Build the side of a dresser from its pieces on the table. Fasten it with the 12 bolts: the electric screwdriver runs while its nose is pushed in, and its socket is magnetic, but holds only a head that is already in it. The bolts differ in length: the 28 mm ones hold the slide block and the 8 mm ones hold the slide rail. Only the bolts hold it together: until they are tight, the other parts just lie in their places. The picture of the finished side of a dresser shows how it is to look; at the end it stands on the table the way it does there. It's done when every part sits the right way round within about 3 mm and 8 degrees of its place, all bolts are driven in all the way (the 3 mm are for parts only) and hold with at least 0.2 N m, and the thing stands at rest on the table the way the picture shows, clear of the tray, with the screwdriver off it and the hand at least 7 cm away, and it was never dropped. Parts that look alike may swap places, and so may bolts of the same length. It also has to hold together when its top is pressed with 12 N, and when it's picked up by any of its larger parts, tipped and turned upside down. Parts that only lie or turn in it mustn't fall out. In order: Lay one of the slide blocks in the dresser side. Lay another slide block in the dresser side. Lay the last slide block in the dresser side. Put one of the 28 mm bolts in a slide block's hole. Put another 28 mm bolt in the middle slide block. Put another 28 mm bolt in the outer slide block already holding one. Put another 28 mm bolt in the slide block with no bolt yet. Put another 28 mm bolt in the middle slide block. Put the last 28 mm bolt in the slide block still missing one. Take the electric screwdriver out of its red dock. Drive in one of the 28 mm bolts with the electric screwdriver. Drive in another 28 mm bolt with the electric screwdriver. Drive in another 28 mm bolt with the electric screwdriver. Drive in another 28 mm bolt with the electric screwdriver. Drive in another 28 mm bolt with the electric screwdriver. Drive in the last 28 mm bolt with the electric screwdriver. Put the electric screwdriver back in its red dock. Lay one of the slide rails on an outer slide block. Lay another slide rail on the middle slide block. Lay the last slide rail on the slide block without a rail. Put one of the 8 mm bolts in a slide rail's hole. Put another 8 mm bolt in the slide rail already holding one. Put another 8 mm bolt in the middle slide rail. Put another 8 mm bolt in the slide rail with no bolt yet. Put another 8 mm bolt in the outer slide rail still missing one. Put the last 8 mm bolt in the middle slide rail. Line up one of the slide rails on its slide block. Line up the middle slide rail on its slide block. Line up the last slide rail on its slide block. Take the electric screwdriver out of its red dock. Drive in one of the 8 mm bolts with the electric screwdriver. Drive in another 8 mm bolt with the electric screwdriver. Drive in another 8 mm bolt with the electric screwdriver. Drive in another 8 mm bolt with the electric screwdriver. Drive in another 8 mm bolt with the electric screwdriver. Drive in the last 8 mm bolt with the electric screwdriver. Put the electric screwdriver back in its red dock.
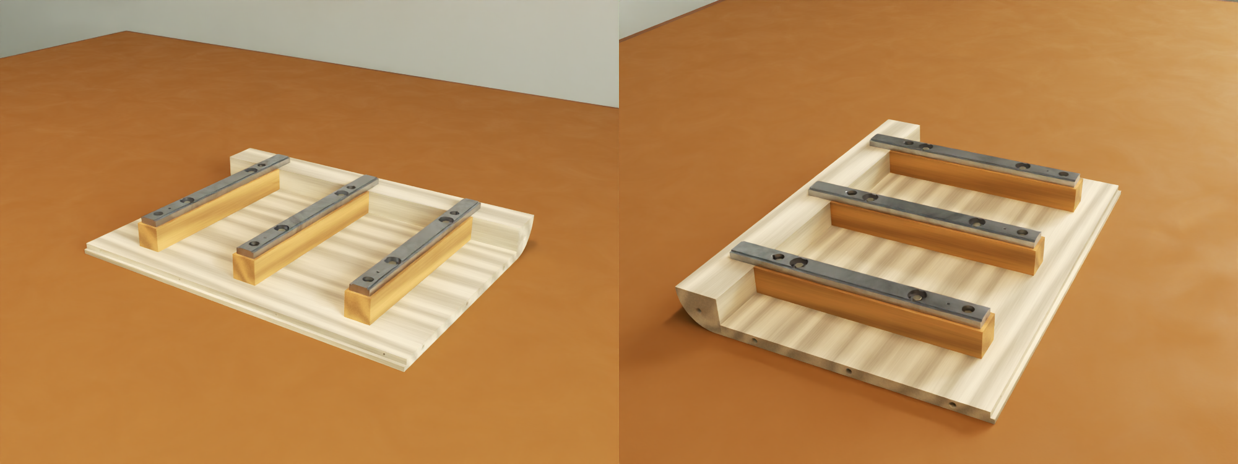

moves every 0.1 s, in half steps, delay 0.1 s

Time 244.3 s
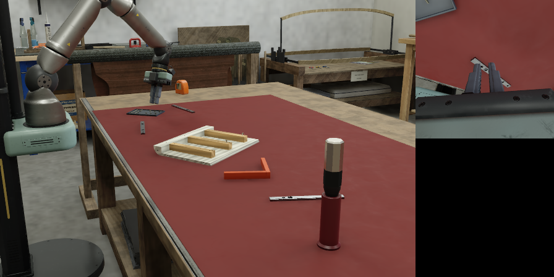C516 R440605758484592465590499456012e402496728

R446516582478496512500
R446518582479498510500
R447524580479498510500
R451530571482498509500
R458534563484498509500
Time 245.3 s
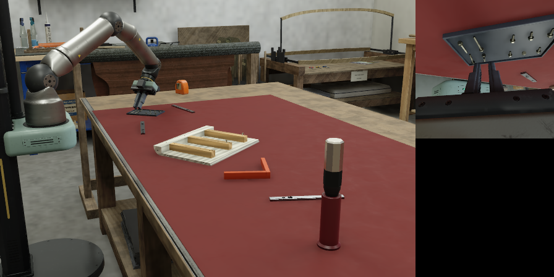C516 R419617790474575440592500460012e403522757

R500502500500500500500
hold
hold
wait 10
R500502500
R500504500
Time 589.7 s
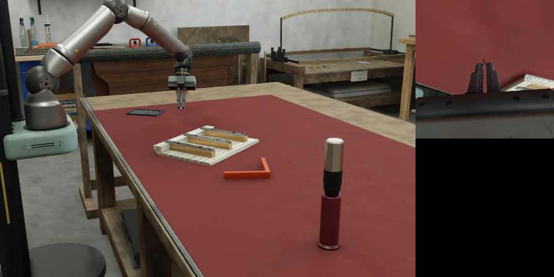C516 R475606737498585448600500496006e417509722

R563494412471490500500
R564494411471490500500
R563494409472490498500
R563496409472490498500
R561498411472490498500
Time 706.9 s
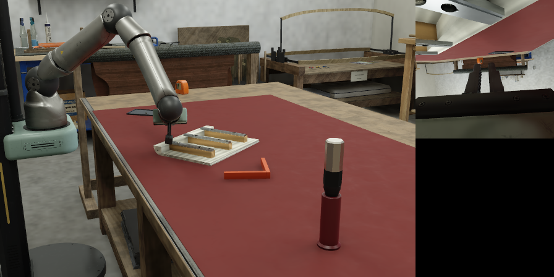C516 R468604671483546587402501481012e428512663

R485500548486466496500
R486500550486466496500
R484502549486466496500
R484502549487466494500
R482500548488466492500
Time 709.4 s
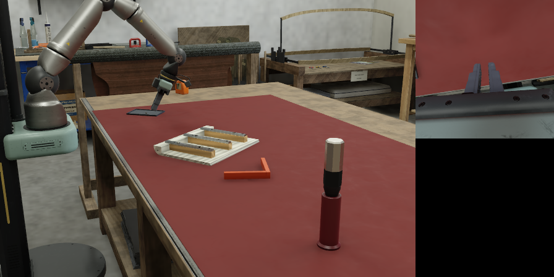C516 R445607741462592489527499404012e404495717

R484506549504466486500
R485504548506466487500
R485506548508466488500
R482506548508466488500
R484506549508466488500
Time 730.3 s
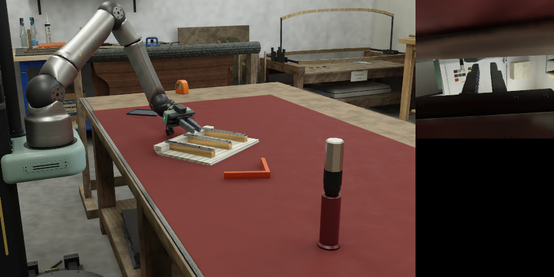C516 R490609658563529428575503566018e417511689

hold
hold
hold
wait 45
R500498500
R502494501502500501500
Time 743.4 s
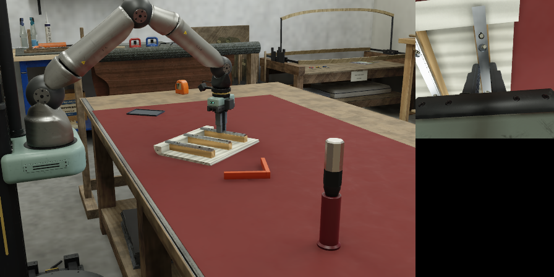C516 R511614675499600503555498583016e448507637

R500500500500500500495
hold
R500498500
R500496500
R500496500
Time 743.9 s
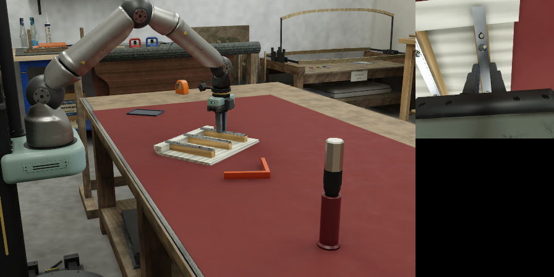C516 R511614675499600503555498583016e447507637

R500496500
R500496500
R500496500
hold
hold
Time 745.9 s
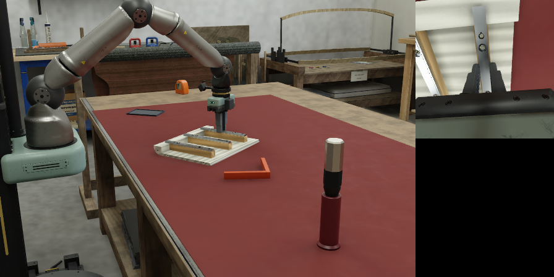C516 R511614675499600503555498583016e448507637

hold
hold
hold
hold
hold
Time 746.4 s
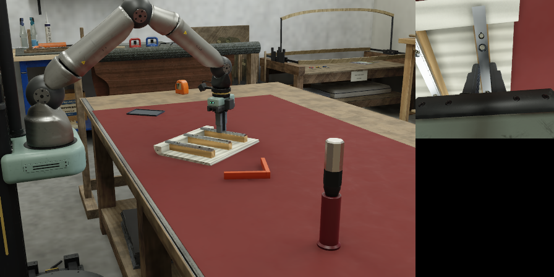C516 R511614675500600503555498583016e448507637

hold
hold
hold
hold
hold
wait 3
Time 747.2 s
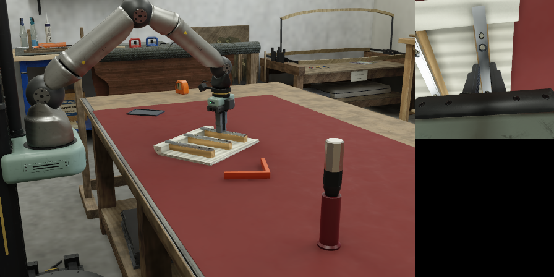C516 R511614675500600503555498583016e448507637

hold
hold
hold
hold
hold
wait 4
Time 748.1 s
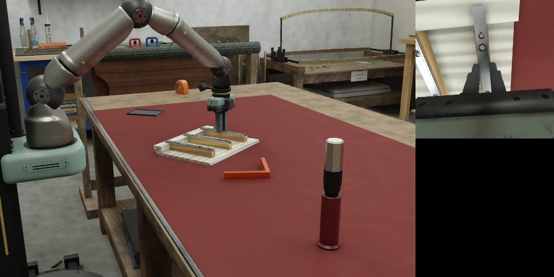C516 R511614675500600503555498583016e448507637

hold
hold
hold
hold
hold
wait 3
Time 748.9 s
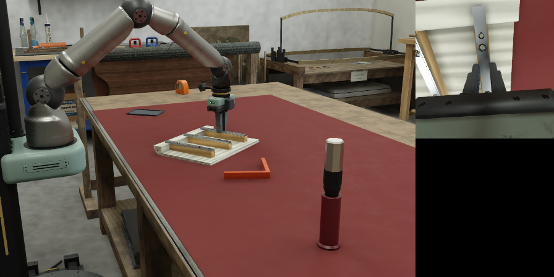C516 R511614675499600503555498583016e448507637

hold
hold
hold
hold
hold
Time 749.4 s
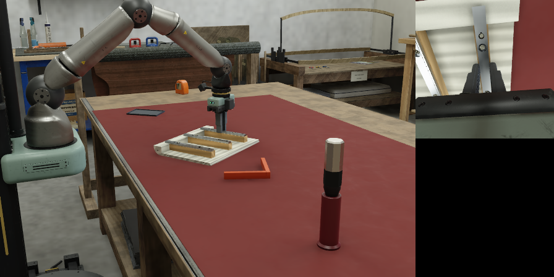C516 R511614675499600503555498583016e448507637

hold
hold
hold
hold
hold
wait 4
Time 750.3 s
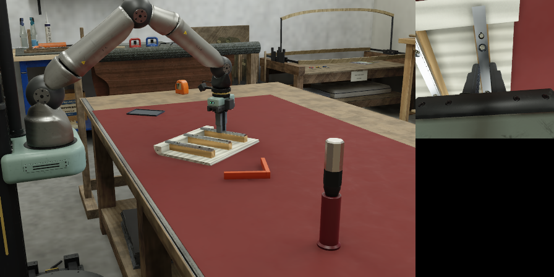C516 R511614675499600503555498583016e448507637

hold
hold
hold
hold
hold
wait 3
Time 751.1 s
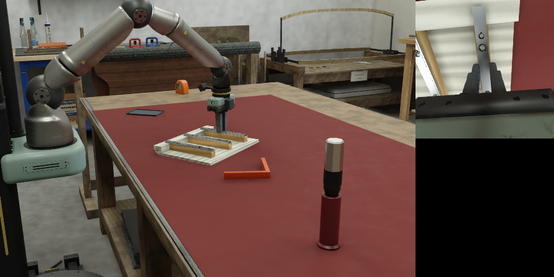C516 R511614675499600503555498583016e448507637

hold
hold
hold
hold
hold
hold
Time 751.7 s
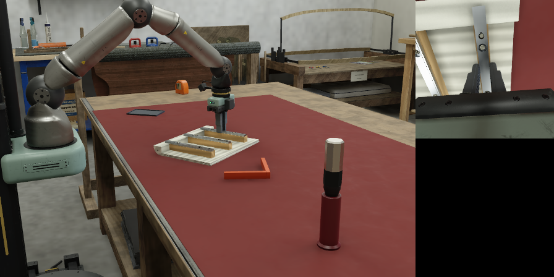C516 R511614675499600503555498583016e448507637

hold
hold
hold
hold
hold
hold
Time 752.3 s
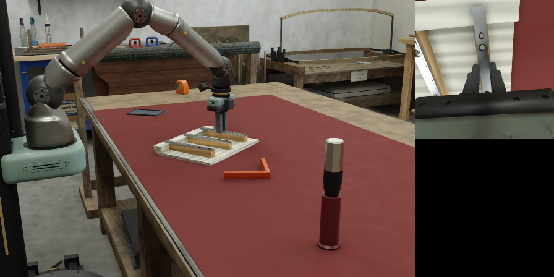C516 R511614675499600503555498583016e448507637

hold
hold
hold
hold
hold
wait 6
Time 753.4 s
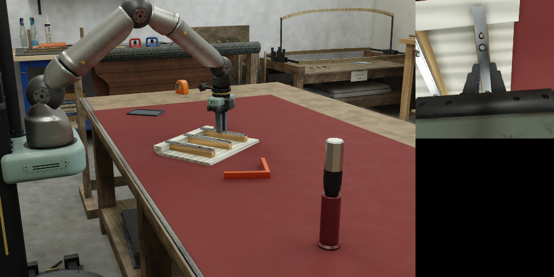C516 R511614675499600503555498583016e448507637

hold
hold
hold
hold
hold
hold
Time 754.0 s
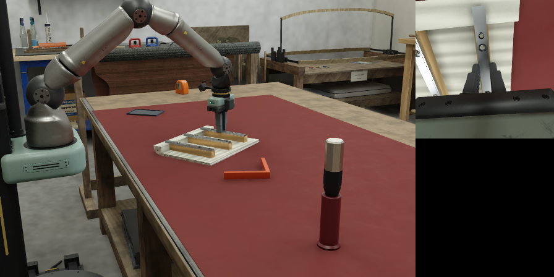C516 R511614675499600503555498583016e448507637

hold
hold
hold
hold
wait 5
R500502500500500500515
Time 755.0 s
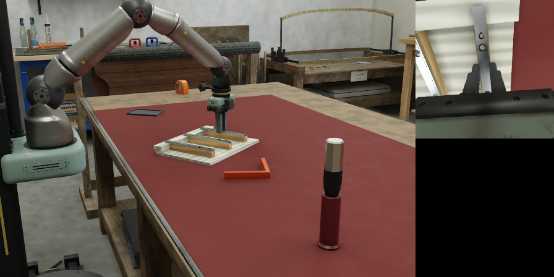C516 R511614675499600503555498583016e448507637

R500502500500500500512
hold
hold
hold
R500500500
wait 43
R500496500
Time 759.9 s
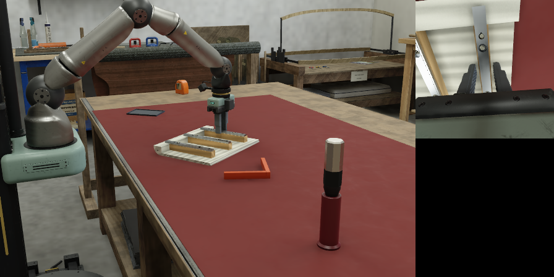C516 R511615675499600503555498583028e448507637

R500492500
R498482496
R493472488
R480468472
R469470453
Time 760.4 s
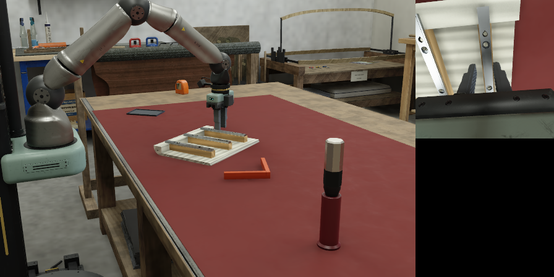C516 R509609672500600503555498583028e444503634

R458478436
R451492429
R456506437
R466514451
R480514472
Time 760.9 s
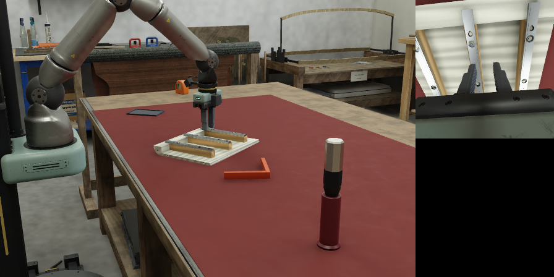C516 R498608655500600503555498583028e435494626

R492508487
R498504496
hold
hold
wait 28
R500504500
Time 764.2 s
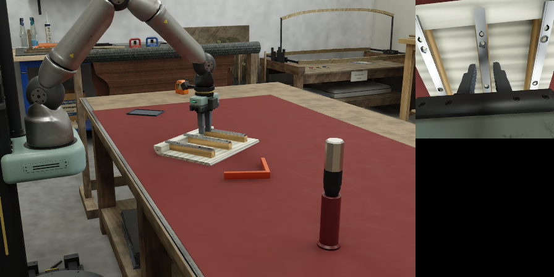C516 R496609654499600503555498583028e435493625

R500508500
R500514500
R500520500
R500522500
R500516500
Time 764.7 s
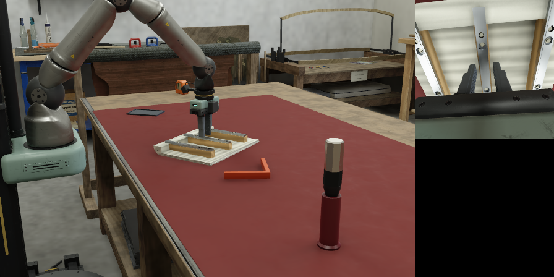C516 R497613654499600503555498583028e437495625

R500508500
hold
hold
R500500500500500500497
hold
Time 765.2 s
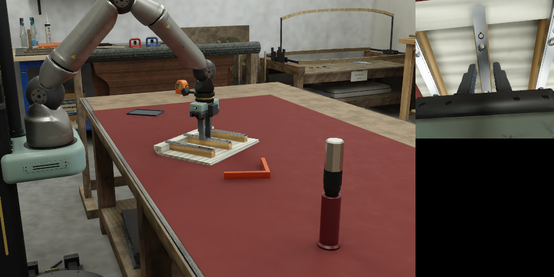C516 R497614654499600503555498583025e438496625

R500500500500500500497
hold
R500500500500500500497
hold
R500500500500500500497
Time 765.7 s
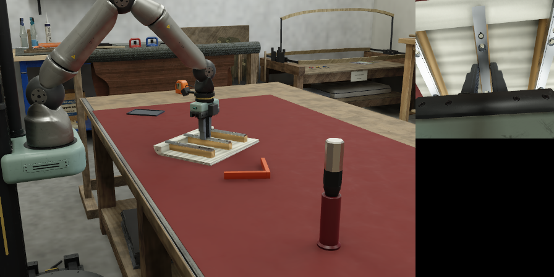C516 R497614654499600503555498583019e438496625

hold
R500500500500500500497
hold
hold
hold
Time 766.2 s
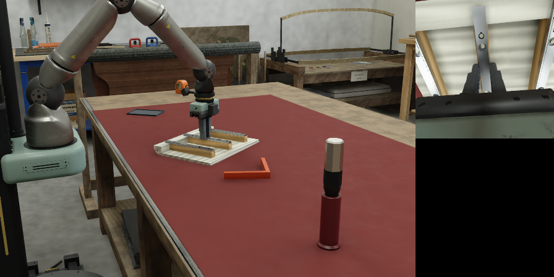C516 R497614654499600503555498583016e438496625

hold
hold
hold
hold
R500500500500500500495
hold
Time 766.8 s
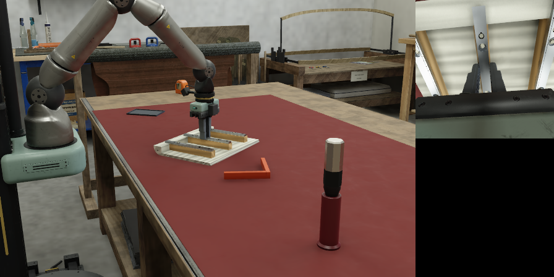C516 R497614654499600503555498583016e438496625

R500498500
R500496500
R500496500
R500496500
R500496500
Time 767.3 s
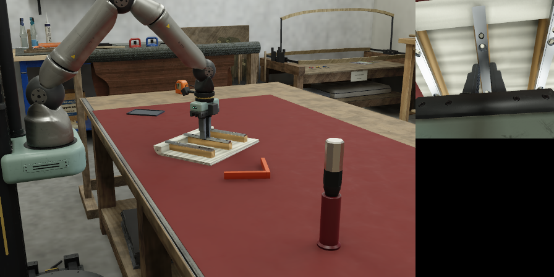C516 R497614654499600503555498583016e437495625

R500496500
hold
hold
hold
R501500498
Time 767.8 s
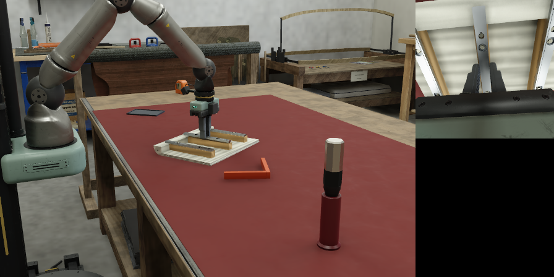C516 R497613654499600503555498583016e437495625

hold
R500502500
hold
hold
R500500500
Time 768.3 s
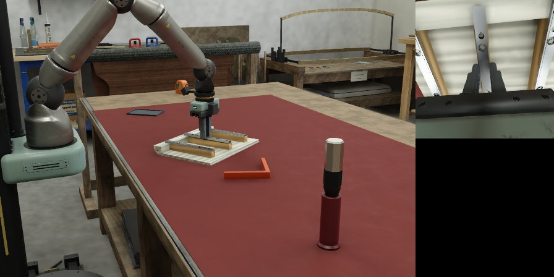C516 R497614654499600503555498583016e437495625

R500502500
hold
hold
R500500500
hold
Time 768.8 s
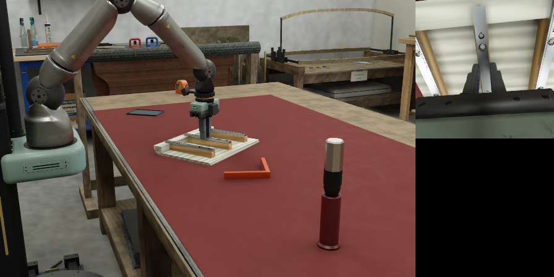C516 R497614654499600503555498583016e437496625

R500502500
hold
R500502500
hold
hold
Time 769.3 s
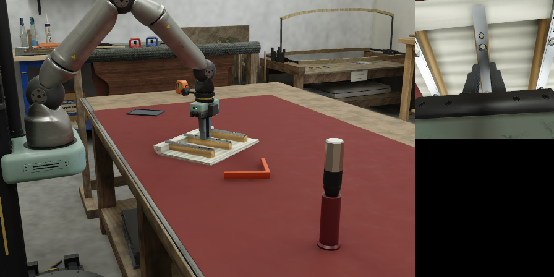C516 R497614654499600503555498583016e438496625

hold
hold
hold
hold
hold
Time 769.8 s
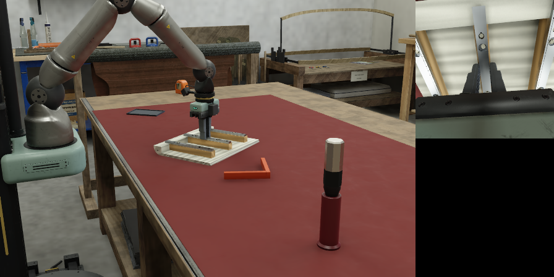C516 R497614654499600503555498583016e438496625

hold
hold
hold
hold
hold
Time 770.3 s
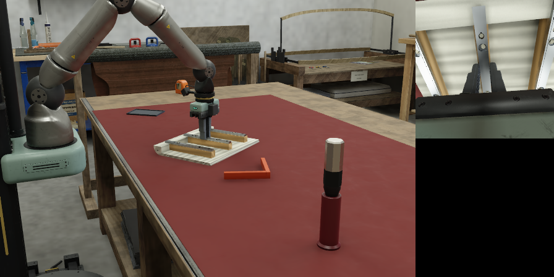C516 R497614654499600503555498583016e438496625

hold
hold
hold
hold
hold
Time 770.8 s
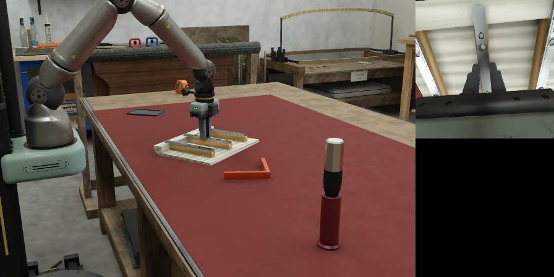C516 R497614654499600503555498583016e438496625

hold
hold
hold
hold
hold
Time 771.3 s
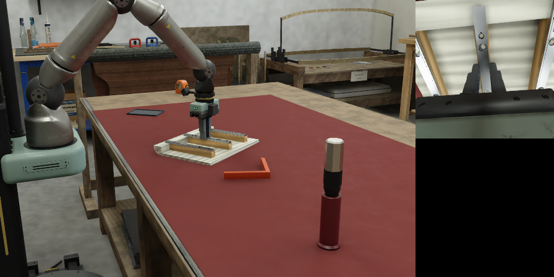C516 R497614654499600503555498583016e438496625

hold
hold
hold
hold
hold
hold
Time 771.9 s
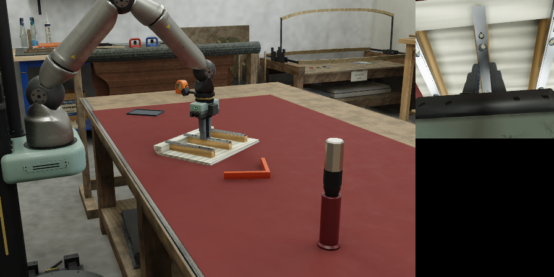C516 R497614654499600503555498583016e438496625

hold
hold
hold
hold
hold
